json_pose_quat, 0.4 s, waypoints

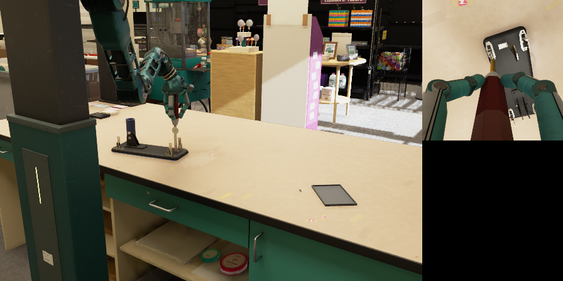R 517 147 156, 0 0 -100, -83 56 0, 25, tips 0 -21 152, 18 11 152, -17 10 152. Base. Camera -717 -969 543, 76 58 -28, 60 -80 -1
{"arm": {"position": [0.517, 0.147, 0.156], "rotation": [0.001, -0.471, 0.882, 0.001], "gripper": 0.025, "thumb": [0.000, -0.021, 0.152], "index": [0.018, 0.011, 0.152], "middle": [-0.017, 0.010, 0.152]}, "base": [0.000, 0.000, 0.000]}

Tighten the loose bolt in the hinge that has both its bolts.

{"arm": {"position": [0.516, 0.147, 0.151], "rotation": [0.000, -0.471, 0.882, 0.002], "gripper": 0.010, "thumb": [-0.002, 0.001, 0.141], "index": [-0.011, 0.008, 0.138], "middle": [0.014, -0.012, 0.128]}}
